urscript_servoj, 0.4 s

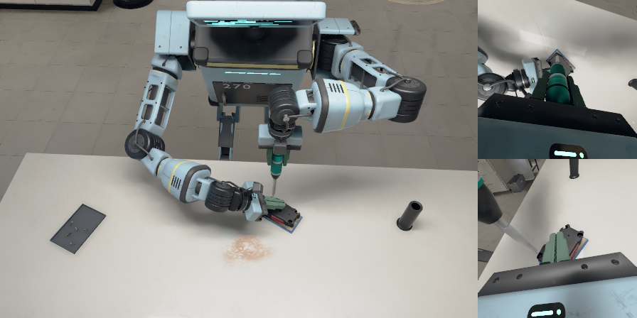R joints 86 18 -68 84 -73 56 -61, 481 101 68, -23 85 -47, 97 26 0, 1. L joints 135 28 -89 111 105 -93 83, 437 81 224, 0 0 -100, 0 100 0, 32. Torso joints 360. Base. Camera 1127 16 1073, -63 -4 -78, -6 100 0
servoj([1.4987, 0.3079, -1.1927, 1.4695, -1.2720, 0.9700, -1.0631]) # right
rq_move(252) # right
servoj([2.3532, 0.4896, -1.5463, 1.9305, 1.8264, -1.6250, 1.4526]) # left
rq_move(180) # left
set_torso([0.360])
set_base([0.000, 0.000, 0.0000])

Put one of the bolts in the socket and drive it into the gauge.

servoj([1.4986, 0.3080, -1.1921, 1.4686, -1.2711, 0.9716, -1.0654]) # right
rq_move(242) # right
servoj([2.3475, 0.4864, -1.5496, 1.9279, 1.8193, -1.6212, 1.4519]) # left
rq_move(255) # left
